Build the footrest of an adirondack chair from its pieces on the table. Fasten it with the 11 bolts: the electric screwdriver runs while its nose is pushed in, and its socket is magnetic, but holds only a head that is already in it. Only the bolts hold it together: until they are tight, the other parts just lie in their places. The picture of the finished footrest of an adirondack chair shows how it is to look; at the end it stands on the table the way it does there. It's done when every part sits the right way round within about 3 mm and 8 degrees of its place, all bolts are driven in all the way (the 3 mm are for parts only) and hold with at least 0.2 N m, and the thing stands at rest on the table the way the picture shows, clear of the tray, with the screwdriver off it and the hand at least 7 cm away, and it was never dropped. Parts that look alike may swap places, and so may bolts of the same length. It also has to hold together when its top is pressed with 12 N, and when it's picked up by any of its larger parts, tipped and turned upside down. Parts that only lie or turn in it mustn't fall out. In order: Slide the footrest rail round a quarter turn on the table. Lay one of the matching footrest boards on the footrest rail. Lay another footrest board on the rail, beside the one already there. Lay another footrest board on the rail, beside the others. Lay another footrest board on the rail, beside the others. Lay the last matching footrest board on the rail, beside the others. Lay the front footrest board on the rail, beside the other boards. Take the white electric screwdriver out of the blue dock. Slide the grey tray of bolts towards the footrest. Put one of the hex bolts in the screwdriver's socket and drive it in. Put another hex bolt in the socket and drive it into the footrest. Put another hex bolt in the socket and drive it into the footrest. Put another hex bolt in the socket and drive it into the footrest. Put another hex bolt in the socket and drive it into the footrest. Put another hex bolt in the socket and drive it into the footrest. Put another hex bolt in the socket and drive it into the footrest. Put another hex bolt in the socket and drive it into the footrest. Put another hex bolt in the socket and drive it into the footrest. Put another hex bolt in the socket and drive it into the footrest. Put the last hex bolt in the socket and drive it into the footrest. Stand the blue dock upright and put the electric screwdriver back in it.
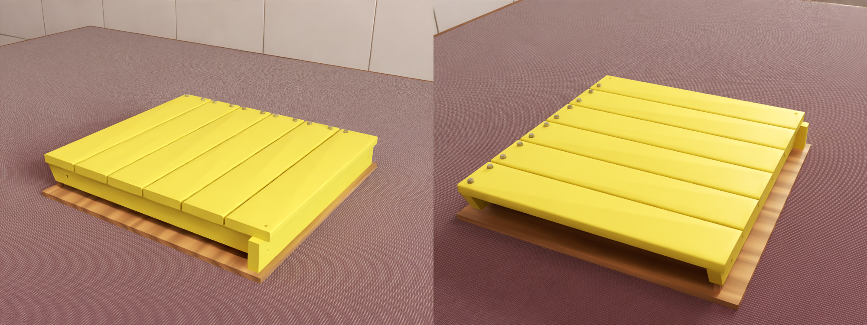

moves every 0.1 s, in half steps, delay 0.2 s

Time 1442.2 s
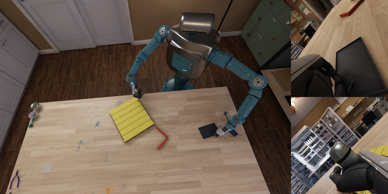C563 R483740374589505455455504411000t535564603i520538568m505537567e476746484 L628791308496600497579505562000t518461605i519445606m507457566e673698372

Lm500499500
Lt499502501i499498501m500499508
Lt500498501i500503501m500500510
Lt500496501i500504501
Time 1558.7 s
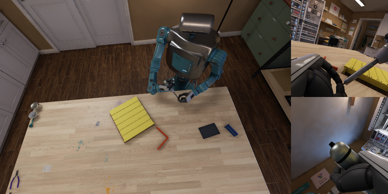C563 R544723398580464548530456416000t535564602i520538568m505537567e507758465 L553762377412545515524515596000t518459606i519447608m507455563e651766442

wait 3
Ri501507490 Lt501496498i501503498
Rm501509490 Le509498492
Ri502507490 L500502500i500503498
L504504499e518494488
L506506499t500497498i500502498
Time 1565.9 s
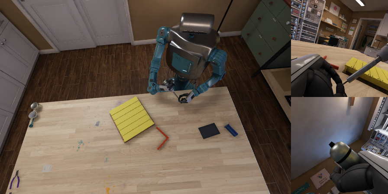C563 R544723398580464548530456416000t535564602i520538568m506537567e507758465 L554764377412545515524515596000t518460606i519445608m507455565e655765439

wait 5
Lt500499499i500501499
Lt500501500i500499500
hold
Lt500502500i500498500
Lt500506500i499495500m500500502
Li499495500
Lm500502505
hold
R498496502 L500502500m500500503
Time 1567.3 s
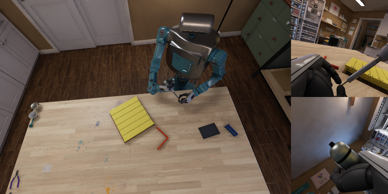C563 R544723398580464548530456416000t535564602i520538568m506537567e507758465 L554764377412545515524515596001t518465606i518441608m507456567e655765439

R496492503i500508490 L502504500m500500502
R491486506m499510490 L504506497t500501501m500500502
R487482507 L507508496m500500502
R477478507500504502500e476496511 L509512496m500500502
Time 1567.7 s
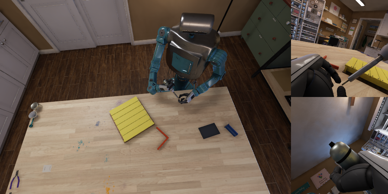C563 R543722398580464548530456416000t535564602i519538568m505537567e506758466 L554765376412545516525515596002t518466606i518440608m507457571e656764439

R466478503503508505500 L509512496
R453482502508512507500i502507490 L505510495m500499502
R444488497510516508500m501510490 L501510496
R435496493513522512500 L487506497498504498500
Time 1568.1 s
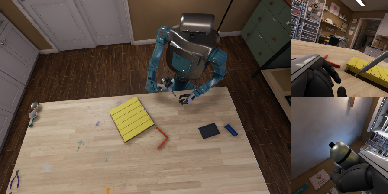C563 R538718399583465544528458414000t535564602i519538568m505537567e500757469 L556767376412545515525515596003t518466607i518440608m507457573e658763438

R429500490515526513500 L468502494496508499500
R424504487517528513500 L449500490495512497500
R423504485517530513500 L434500487495514495500
R425502485517530515500 L421502486495516495500
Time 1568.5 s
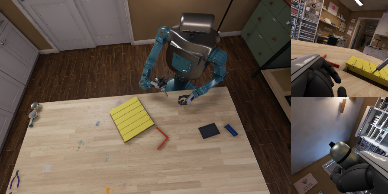C563 R524717397591468526516469406000t535564602i520538568m506537567e491756476 L552768375413546518528516595003t518466607i518440608m507456574e655766432

R428502486519530514500 L411502486495520495500
R428504486519530514500 L405500483492520493500
R425506485517530515500e454474534 L404500479492520491500
R425504485517530515500 L400498480496518491500
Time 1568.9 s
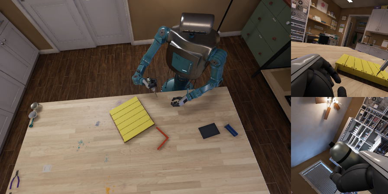C563 R508719392597475502497483401000t535564602i520538568m506537567e482753483 L534769372418550527541519589003t518466607i518440608m507456574e640770417

R426504487519530514500 L397496485498516488500
R426504487517530515500 L396494489499514486500e401482437
R426504487517528515500 L394492491501512484500e408466423
R434506487517526515500 L396492491502510481500e415450414
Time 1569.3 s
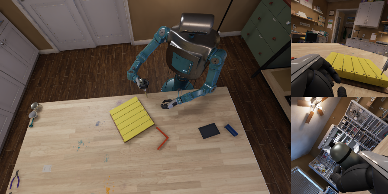C563 R493720388597486478477495403000t535564602i520538568m506537567e474747489 L513769369426557536553518583003t518466607i518440608m507456574e621768402

R443512490517524513500 L398492493502508479500e415436414
R456520493512520510500 L403492496502508479500e414426422
R467528497508516509500 L407494495502506481500e412422439
R481532498506510507500 L416494491503506483500
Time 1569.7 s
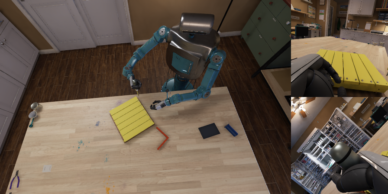C563 R479723385592498460460504408000t535564602i520538568m506537567e469742493 L492768367438566542562509578003t518466607i518440608m507456574e603756385

R491532498 L429494492501504485500
R498526498 L446496497502504489500
R500516500502500502500 L463498500501502494500
R502506502 L480498500
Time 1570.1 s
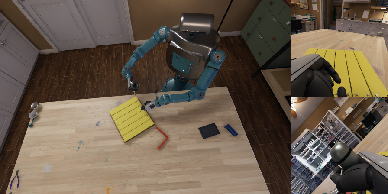C563 R475730384589502455455506411000t535564602i520538568m506537567e470743494 L476767366448572545565500576003t518466607i518440608m507456574e586743381

R502502502 L492498500500500498500
R500500500
hold
Rm500509490
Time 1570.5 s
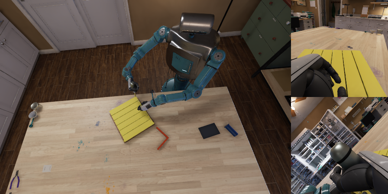C563 R475732385589502455455506411000t535564602i520538568m506537567e470743494 L472766366450573546566498575003t518466607i518440608m507456574e583740381

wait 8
Ri500508490
hold
hold
hold
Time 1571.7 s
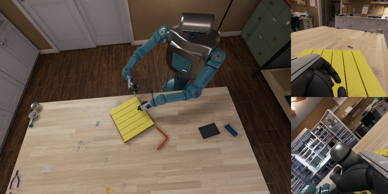C563 R475732384589502455455506411000t535564602i520538568m505537567e470743494 L472767366450573546566498575003t518466607i518440608m507456574e583741381

Ri501507490
hold
Ri502507490
hold
hold
hold
hold
hold
hold
hold
hold
hold
hold
hold
hold
hold
hold
hold
hold
hold
hold
hold
hold
hold
hold
hold
hold
hold
hold
hold
hold
hold
Ri501507490
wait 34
Rm500509489
hold
Ri500508490
hold
hold
hold
Ri501507490
hold
Ri502507490
Rm501509490
hold
hold
